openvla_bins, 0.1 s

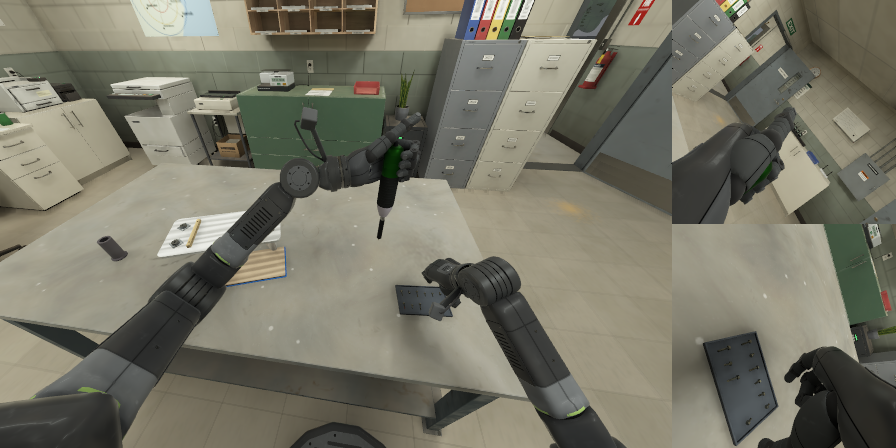R 283 182 605, 36 65 67, -44 -52 74, 47, tips 15 4 123, 15 89 124, 6 43 74, -10 41 66, -22 39 60. L 155 -106 380, 86 28 -43, -50 63 -59, 0, tips 66 -95 79, 22 -44 80, 5 -41 79, -11 -38 77, -29 -46 78. Base. Head 7 38. Camera 1379, -1 -76 -65

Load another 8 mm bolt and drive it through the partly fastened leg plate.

132 131 132 114 120 138 124 128 128 128 128 128 128 128 128 128 128 128 128 128 128 128 110 124 133 128 123 123 1 128 128 128 128 128 128 128 128 128 128 128 128 128 128 128 128 128 128 128 128
